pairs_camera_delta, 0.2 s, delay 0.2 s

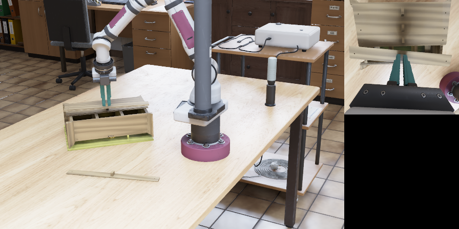R -237 -44 1844, -1 81 59, 99 -7 12, 7. Camera 1517, -2 -93 -35

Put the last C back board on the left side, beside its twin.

position x=+4 y=+14 z=+21 rotation rx=+0.4 ry=-5.9 rz=-2.2 grip=-7
